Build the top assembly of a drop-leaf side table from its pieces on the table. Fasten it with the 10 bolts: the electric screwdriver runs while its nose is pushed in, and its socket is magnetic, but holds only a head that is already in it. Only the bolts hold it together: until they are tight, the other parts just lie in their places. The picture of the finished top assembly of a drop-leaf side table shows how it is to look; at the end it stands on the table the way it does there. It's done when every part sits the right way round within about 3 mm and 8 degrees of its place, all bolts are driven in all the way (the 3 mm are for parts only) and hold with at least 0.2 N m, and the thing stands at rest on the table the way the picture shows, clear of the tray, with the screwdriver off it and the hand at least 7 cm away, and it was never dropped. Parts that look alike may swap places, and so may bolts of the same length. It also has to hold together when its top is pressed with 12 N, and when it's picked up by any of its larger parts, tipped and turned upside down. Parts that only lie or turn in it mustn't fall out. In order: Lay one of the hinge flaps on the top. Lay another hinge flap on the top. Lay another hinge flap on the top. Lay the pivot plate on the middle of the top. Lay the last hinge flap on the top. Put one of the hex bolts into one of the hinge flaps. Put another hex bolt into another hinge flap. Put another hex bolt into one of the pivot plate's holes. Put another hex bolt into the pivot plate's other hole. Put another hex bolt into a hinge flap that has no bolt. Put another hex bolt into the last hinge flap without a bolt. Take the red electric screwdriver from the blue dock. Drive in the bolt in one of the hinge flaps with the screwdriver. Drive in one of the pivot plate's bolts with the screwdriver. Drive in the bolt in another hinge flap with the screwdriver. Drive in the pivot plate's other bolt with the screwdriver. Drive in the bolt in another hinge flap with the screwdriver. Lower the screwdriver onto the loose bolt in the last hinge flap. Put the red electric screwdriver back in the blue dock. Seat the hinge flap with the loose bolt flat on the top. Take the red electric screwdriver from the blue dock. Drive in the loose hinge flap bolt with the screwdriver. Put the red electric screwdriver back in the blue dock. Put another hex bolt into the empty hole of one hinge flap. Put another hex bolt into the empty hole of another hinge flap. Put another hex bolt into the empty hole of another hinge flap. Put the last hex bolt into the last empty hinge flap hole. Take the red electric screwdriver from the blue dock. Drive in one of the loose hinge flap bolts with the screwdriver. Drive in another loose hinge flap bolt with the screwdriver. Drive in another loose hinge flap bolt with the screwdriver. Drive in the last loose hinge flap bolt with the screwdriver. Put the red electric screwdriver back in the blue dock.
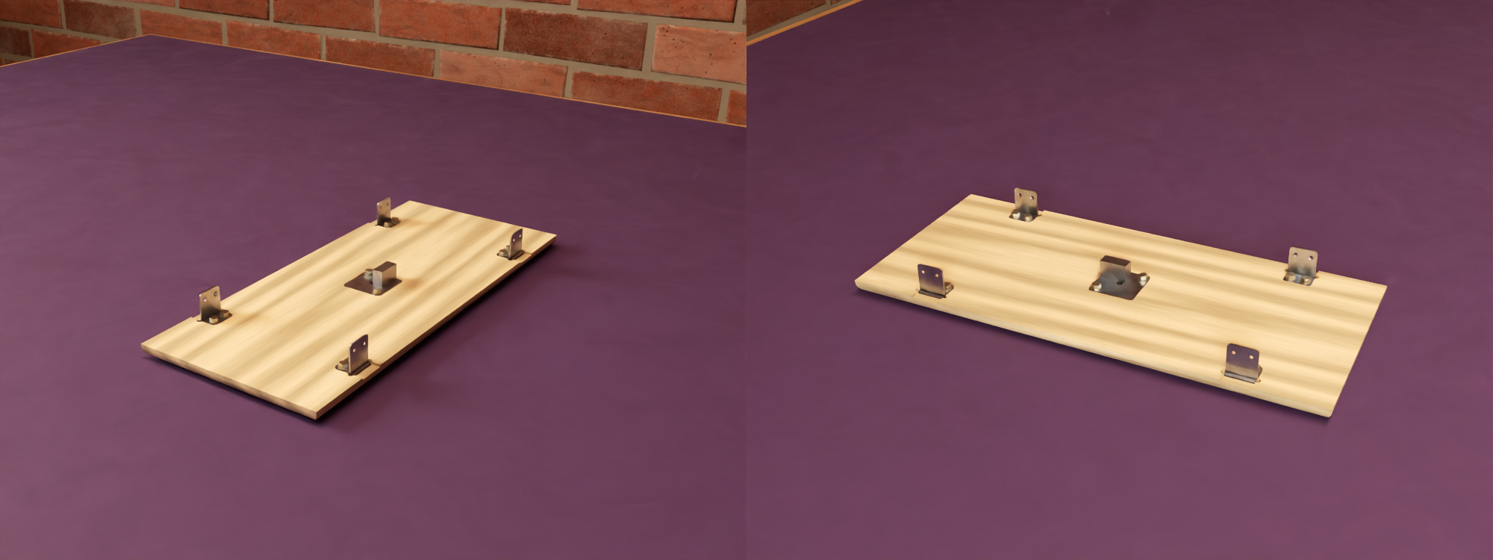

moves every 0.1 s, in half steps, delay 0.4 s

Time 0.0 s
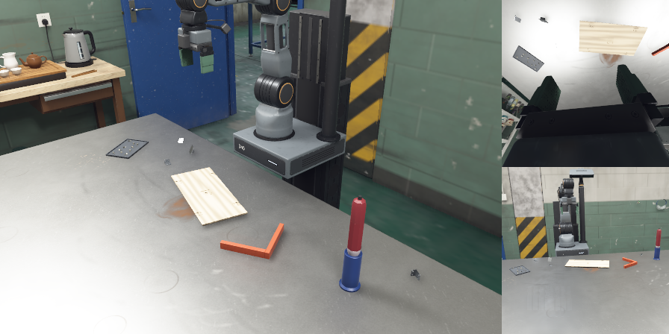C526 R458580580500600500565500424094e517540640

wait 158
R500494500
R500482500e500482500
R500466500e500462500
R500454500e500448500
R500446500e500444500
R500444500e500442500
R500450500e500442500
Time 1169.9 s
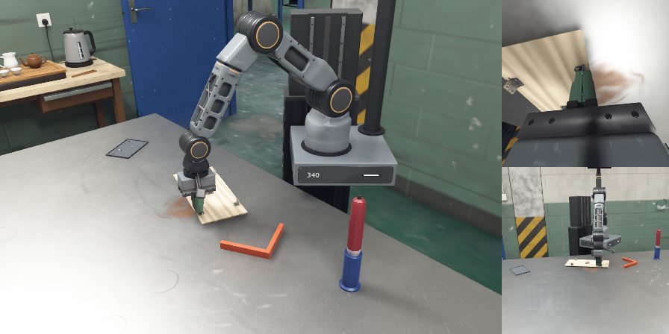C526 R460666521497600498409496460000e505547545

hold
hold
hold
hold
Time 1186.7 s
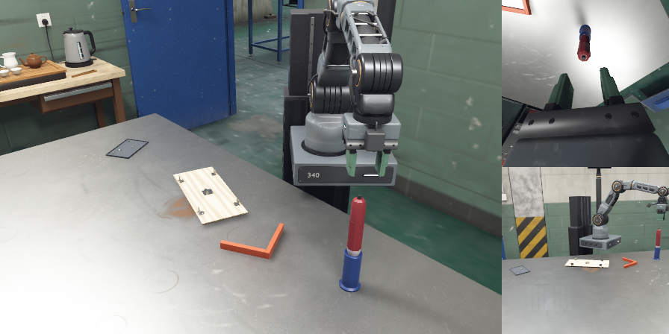C526 R555597446499600501600501499046e556533529

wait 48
R500502500
R500508500
R499516502
R497530503
R496544507
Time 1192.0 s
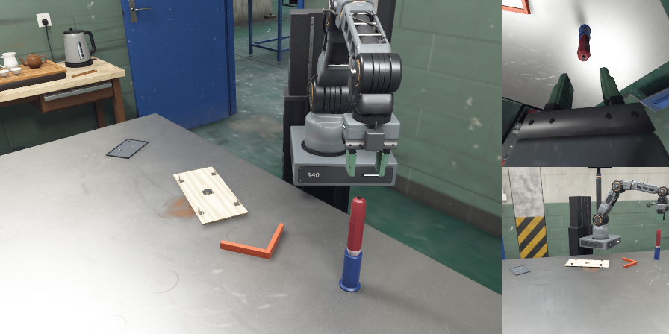C526 R555597446500600500600500499046e556533530

R498554509
R499554510
R499550504
R500544500
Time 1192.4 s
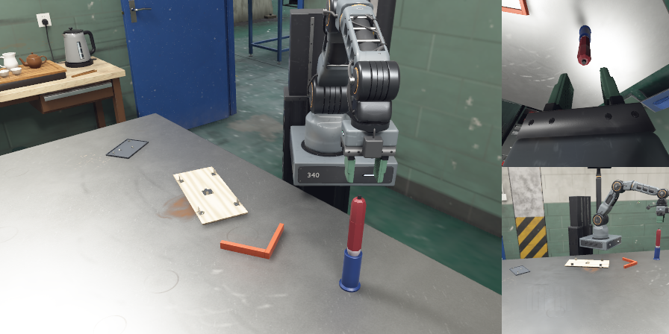C526 R554603447500600501600500499046e556533529

R498544499
R498546499
R498544499
R500538500
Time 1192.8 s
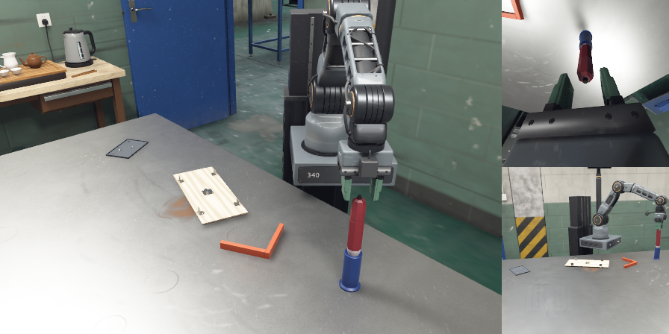C526 R554614448500600501600500499046e556535527

R500528500
R500516500
R500506500
hold
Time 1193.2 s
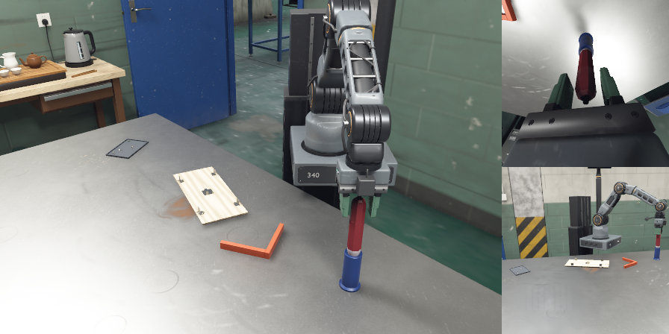C526 R554623448500600501600500499046e556537525

R500500500
R500500500500502500460
R500500500500502500460
R500500500500500500460
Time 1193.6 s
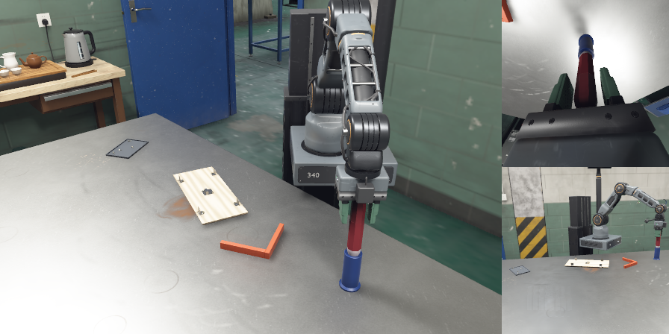C526 R554626448500600500600500499046e556538524

hold
R500500500500500500460
R500500500500500500466
hold
hold
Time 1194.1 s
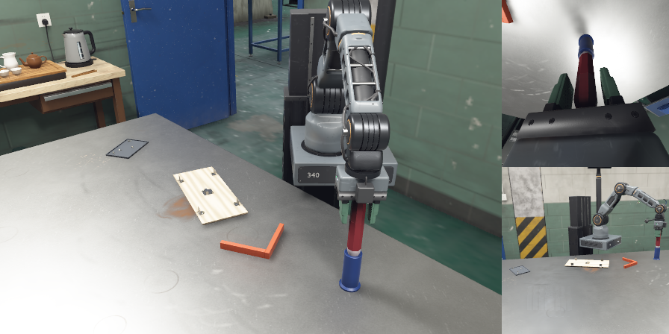C526 R554626448500600500600500498038e556538524

hold
hold
hold
hold
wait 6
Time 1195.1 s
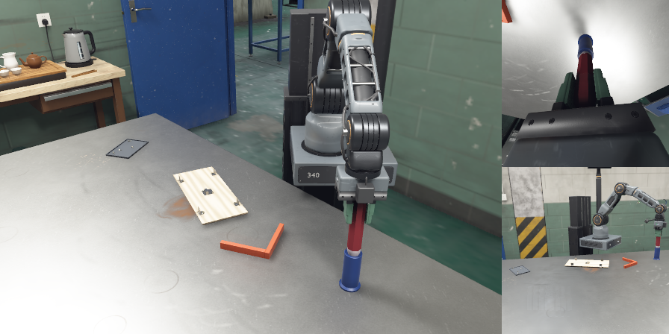C526 R554626448500600500600500498029e556538524

R499496502
R499486502
R500468500
R500444500
R498428499
R497420500
R497418500
R501420498
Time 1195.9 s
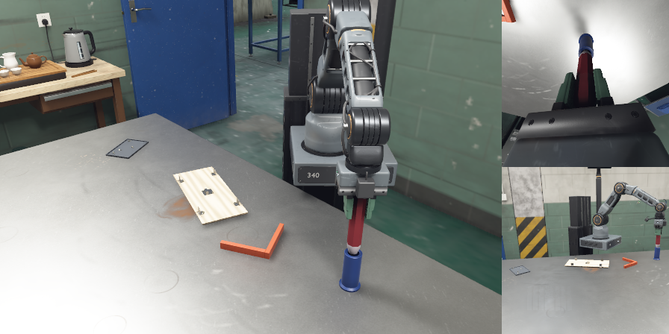C526 R554620448500600501600500498029e556536526

R504432498
R503452500
R502470501
hold
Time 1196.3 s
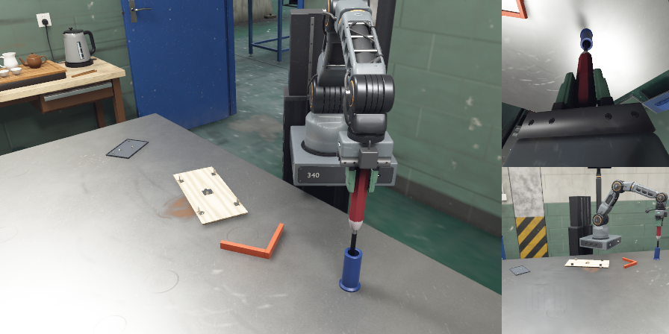C526 R554605448500600501600500498029e556533529

hold
hold
R500498500
hold
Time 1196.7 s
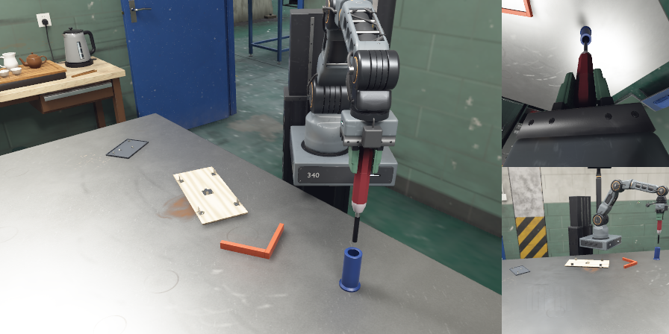C526 R554595448500600500600500498029e556532531

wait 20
R495498503
R488500508500504500500
R473502519500510500500
R456508534500514500500
R439510545500518500500
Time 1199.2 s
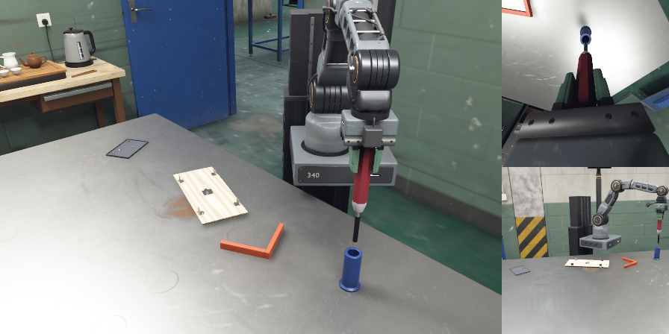C526 R554596448500600501600500498029e556532531

R432514553502522501500
R428514554502524501500
R427512553500524500500
R423512558501524498500
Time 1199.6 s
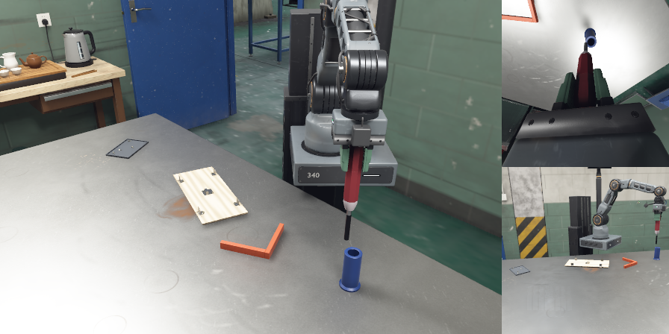C526 R547597453500600500600500490029e554529537

R421516559503524500500
R423518558502524501500
R422514555500524500500
R424514553500524500500
